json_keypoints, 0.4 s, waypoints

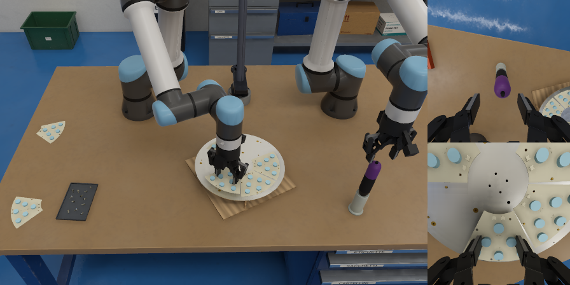R 499 -76 88, 0 -1 -100, 55 84 0, 56. L 578 352 260, 0 1 -100, 17 -98 -1, 63. Camera 1305 -138 1034, -71 2 -70, 2 100 0
{"right": {"points": [499.2, -75.5, 207.6, 478.5, -108.2, 87.8, 520.5, -44.2, 87.5]}, "left": {"points": [578.0, 350.2, 380.0, 585.5, 311.2, 259.4, 571.1, 392.6, 260.5]}}

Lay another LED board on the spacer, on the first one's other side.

{"right": {"points": [499.2, -76.4, 199.0, 481.1, -105.1, 79.2, 517.8, -49.2, 78.9]}, "left": {"points": [580.2, 347.7, 360.6, 587.4, 306.6, 240.7, 573.0, 388.0, 240.4]}}
